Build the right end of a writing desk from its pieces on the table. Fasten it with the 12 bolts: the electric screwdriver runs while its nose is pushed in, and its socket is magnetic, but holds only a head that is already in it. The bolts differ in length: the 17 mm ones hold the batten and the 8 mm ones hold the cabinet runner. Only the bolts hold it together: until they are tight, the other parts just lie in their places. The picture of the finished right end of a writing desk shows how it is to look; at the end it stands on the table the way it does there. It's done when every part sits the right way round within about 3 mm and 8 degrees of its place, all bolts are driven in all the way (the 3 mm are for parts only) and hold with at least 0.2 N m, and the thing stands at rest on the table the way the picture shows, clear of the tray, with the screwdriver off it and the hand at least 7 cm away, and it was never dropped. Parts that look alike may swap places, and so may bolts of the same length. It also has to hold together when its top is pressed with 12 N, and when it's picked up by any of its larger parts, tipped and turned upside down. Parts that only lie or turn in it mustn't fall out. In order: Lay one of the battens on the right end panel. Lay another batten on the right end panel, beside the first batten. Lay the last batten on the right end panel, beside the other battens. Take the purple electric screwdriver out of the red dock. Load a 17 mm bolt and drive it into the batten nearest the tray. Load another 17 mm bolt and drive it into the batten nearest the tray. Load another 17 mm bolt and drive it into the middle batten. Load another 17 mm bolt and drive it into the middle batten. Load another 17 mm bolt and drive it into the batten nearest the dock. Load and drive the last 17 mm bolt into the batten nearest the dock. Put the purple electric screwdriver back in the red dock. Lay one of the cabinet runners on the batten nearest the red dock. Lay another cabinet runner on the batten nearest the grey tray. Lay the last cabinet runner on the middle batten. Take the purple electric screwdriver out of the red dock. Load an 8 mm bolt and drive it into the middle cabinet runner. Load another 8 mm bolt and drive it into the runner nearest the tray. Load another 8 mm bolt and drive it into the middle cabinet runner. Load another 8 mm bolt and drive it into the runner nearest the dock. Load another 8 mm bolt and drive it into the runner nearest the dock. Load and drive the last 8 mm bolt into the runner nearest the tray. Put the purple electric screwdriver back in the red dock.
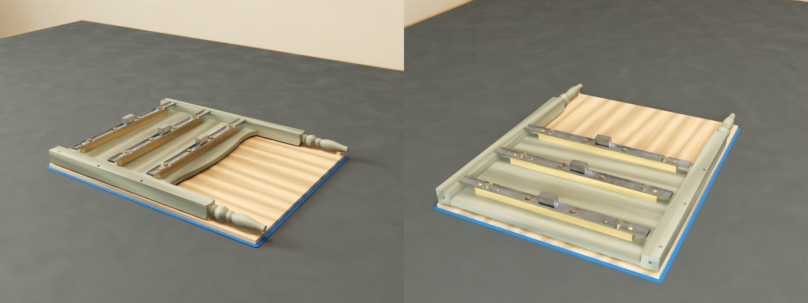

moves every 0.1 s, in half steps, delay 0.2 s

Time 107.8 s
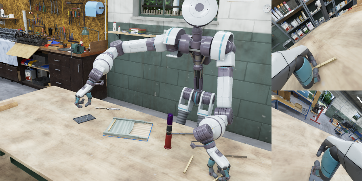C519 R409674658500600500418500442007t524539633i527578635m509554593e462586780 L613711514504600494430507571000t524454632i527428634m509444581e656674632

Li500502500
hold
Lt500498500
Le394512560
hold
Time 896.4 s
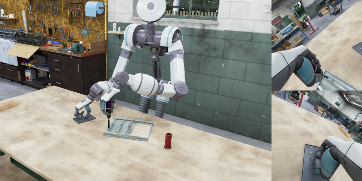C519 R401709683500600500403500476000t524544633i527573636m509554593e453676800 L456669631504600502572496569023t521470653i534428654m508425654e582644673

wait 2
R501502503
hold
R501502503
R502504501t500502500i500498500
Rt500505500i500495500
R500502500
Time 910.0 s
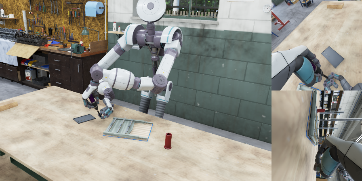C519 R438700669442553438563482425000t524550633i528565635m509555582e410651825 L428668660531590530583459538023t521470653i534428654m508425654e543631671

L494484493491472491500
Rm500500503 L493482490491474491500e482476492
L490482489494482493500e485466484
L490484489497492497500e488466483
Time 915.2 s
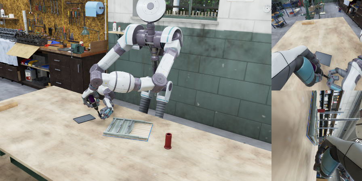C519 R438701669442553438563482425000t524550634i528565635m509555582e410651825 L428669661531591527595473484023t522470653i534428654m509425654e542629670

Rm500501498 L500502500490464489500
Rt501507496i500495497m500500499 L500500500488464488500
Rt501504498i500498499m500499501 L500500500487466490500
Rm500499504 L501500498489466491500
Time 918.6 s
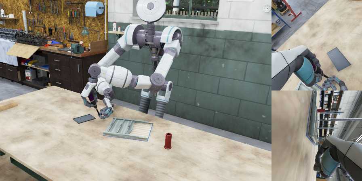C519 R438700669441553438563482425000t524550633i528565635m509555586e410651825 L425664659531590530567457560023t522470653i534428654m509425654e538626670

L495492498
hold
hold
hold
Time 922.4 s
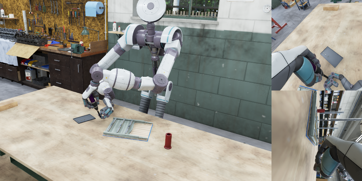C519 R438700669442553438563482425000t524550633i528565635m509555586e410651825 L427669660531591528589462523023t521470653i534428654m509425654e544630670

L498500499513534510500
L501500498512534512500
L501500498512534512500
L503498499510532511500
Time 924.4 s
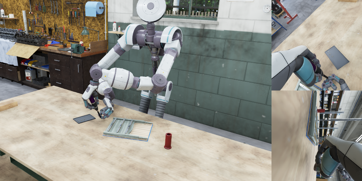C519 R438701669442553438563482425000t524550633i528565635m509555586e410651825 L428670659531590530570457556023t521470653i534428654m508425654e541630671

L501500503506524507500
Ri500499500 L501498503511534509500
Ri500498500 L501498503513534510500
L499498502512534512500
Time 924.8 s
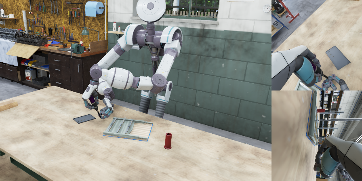C519 R438701669442553438563482425000t524550633i528565635m509555586e410651825 L428670660532590529577458548023t521470653i534428654m508425654e542631671

Rt501506496i501497499m500500499 L499500502511530509500
Rt500505497i500498499 L500500500506518505500
hold
hold
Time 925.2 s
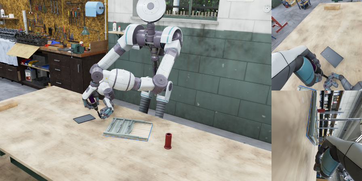C519 R438701669441553438563482425000t524550633i528565635m509555585e410651825 L427670660531591528587461529023t521470653i534428654m508425654e543631671

Rm500500501
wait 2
Le468564567
L500498500498498499500
L500500504497492497500t503463487m499519490e488520521
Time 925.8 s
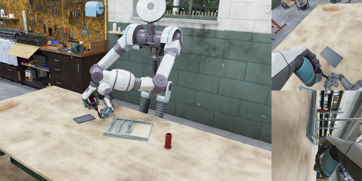C519 R438700669441553438563482425000t523550633i528565635m509555586e410651825 L428670659531591528588461528023t521470653i534428654m508425654e541636675

L497486497492484494500e502478481
L498488495491476491500e503470475
L498484495490470489500e500466471
Rt502503499 L496478494490468489500e498460471
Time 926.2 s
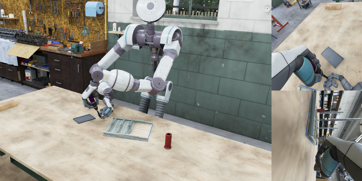C519 R438700669441552438563482425000t523550633i528565635m509555586e410651825 L427669660531591529585460535023t521470653i534428654m508425653e540637677

Ri501497499 L494480495491470491500e494458473
Rt502504498i501497498 L491482491491474491500e489460480
Rt501505497i500496498m500500499 L490482489494482493500
Rt501505498 L490484489497490497500
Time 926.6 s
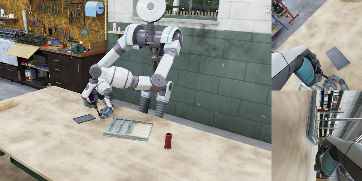C519 R438700669441553438563482425000t524551633i528564635m509555586e410651825 L427666659532590529572457555023t521470653i534428654m508425653e539630672

Rt501506497i501495498m500500498 L491486491
Rm500500498
Rt501505497i501496498
hold
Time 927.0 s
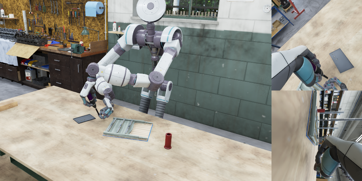C519 R438701669442553438563482425000t524551633i528564635m509555585e410651825 L424663656532590530565456563023t521470653i534428654m508425653e536625670

hold
Rt501506497 Lt504463488
hold
Ri500495498
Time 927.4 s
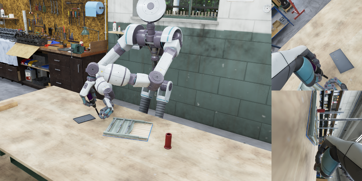C519 R438701669442553438563482425000t524551633i528564635m509555584e410651825 L424663656532590530565457562023t521470653i534428654m508425653e536625670

Rm500500499
Ri501496498 Lt504463487
Rt501505498i500497499m499500500
Ri500498499m500500502
Rm500500502
Rt501503498i500499499m500500503
Rt501504498i500498499m500500503
hold
Rt502505497i501496498m500500501
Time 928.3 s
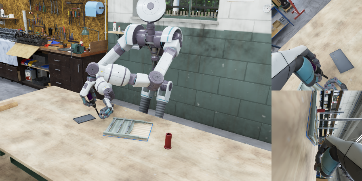C519 R438701669442553438563482425000t523551634i528564635m509555585e410651825 L424663656532590530565457562023t521470653i534428654m508425653e536625670

Rm500500499
Rt501505497m500500498
hold
Ri500497498
hold
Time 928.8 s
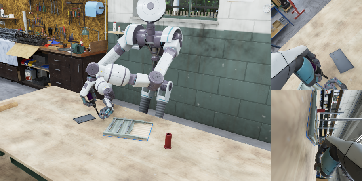C519 R438701669442553438563482425000t524551634i528564635m509555585e410651825 L424663656532590530565457562023t521470653i534428654m508425653e536625670

hold
Rt502506497i501496498m500500499
Ri501495498
Rm500500498
Rm500500499 Lt505463487
Rt501504498i500497499
Ri500498499m500500502
Rm500500503
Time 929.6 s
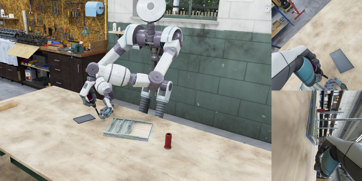C519 R438701669442553438563482425000t524551634i528564635m509555584e410651825 L424663656532590530565457562023t521470653i534428654m508425653e536625670

Rt501503498m500500503
Rt501504498m500500502
hold
hold
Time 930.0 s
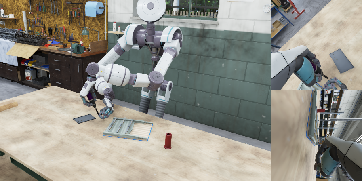C519 R438701669442553438563482425000t523551634i528564635m509554586e410651825 L424663656532590530565457562023t521470653i534428654m508425653e536625670

hold
hold
Lt504463487
hold
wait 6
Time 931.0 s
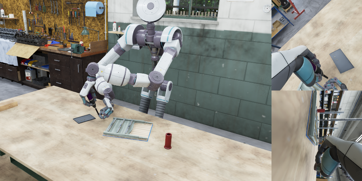C519 R438701669442553438563482425000t523551634i528564635m509554587e410651825 L424663656532590530565457562023t521470653i534428654m508425653e536625670

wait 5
R504496506502500501500t501502498i500499499m500500501 L503488499e503490493
R510490511t501497499i500504500m500500503 L506476496e508478482
R514482513507500503500t501493499i499508500m500499504 L517464488497500503500e524468471
R513482515515502507500m499499504 L530460483496500505500
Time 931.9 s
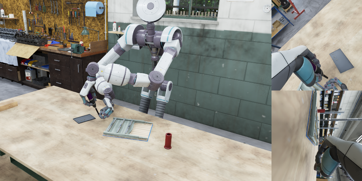C519 R439699670441553439563483425000t524551633i528565635m509554588e410650826 L425661656532590530565457563023t521470653i534428654m508425653e537623668

R503480508526504512500t500495500i499505500m499500503 L552460468492500507500
R496488505537508515500 L570474461491500511500e587504469
R486490496545508518500 L583488452489500515500
R484492491549508518500 L589496448485500518500
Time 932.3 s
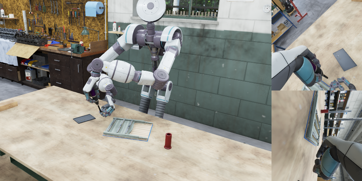C519 R439696673435557450562501421000t524544633i527572635m508554592e403643818 L434654650527593524567464565023t521470653i534428654m508425653e549621662

R480492491551504514500 L593504450485500518500
R477492492551500512500 L595508451484500517500e623530501
R474490490553496509500 L591510449484500517500i496516493
R475488491554492502500 L588518452486500516500
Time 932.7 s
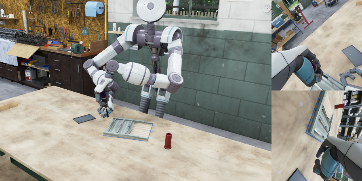C519 R434695672427562472558535426000t524544633i527573635m508554592e398633799 L453655639514598513571481568023t521470653i534428654m508425653e575626660

R474486490554490498500 L577520456488500512500
R474488490553488495500 L562524464491500511500
R474492490548484491500 L539524478495500506500t503463487
R473496492546480486500 L521520488497500503500
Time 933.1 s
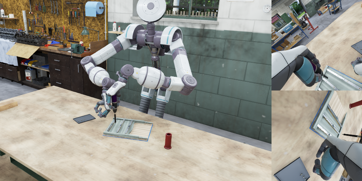C519 R429694671427568490562560450000t524544633i527573635m508554592e397622783 L469659630504600503572495569023t521470653i534428654m508425653e597629663

R470500493542478480500 L508510497
R468504492538476475500
R470506493533474471500
R470506493532472468500
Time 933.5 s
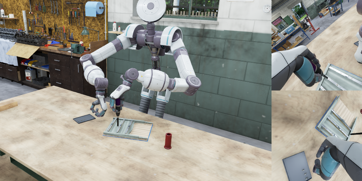C519 R424694670437578501576562480000t524544633i527573635m508554592e398617774 L472663628503600502572497569023t521470653i534428654m508425653e602630664

R471508496526472466500 L500498500
R471510496518472464500
R468512499509472460500
R470512499504472458500
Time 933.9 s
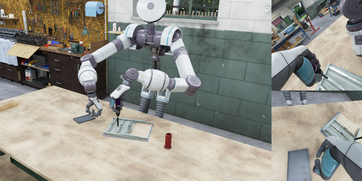C519 R419696670454589505589546506000t524544633i527573635m508554592e401616768 L472663628503600502572497569023t521470653i534428654m508425653e601630664

R469516501501472459500 Li497516494
R470520499500474461500
R471524496500478467500
R476528496500482476500
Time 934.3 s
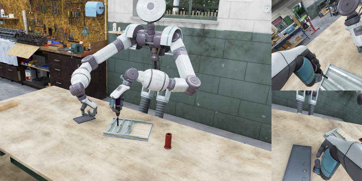C519 R414699669483598501595516526000t524544633i527573635m508554592e404618765 L472663628503600502572497569023t521470653i534428654m508425653e601630664

R484526497500488485500
R491520500499494493500
R496512500
hold
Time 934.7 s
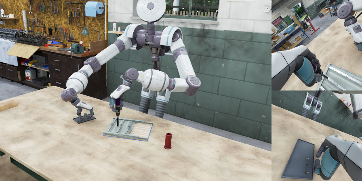C519 R410705668501600500593499537000t524544633i527573635m508554592e411620757 L472663628503600502572497569023t521470653i534428654m508425653e601630664

hold
hold
hold
hold
hold
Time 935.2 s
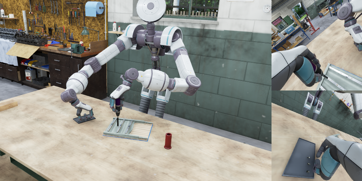C519 R410706668500600500593500537000t524544633i527573635m508554592e412620756 L472663628503600502572497569023t521470653i534428654m508425653e601630664

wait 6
L502500501
L502506501
L502512501
L501518503
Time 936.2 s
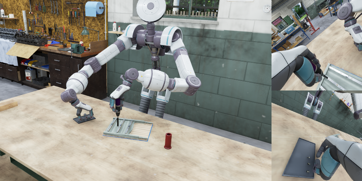C519 R410706669500600500593500537000t524544633i527573635m508554592e412620756 L472663628503600502572497569023t521470653i534428654m508425653e602630664

L501518503
L502514501m499519491
L500506500
L500500500
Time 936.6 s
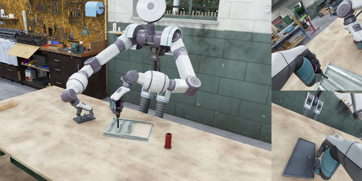C519 R410706669500600500593500537000t524544633i527573635m508554592e412620756 L473667628503600502572497569023t521470653i534428654m508425653e602632665

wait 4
Lt503463487
hold
hold
hold
L500498500
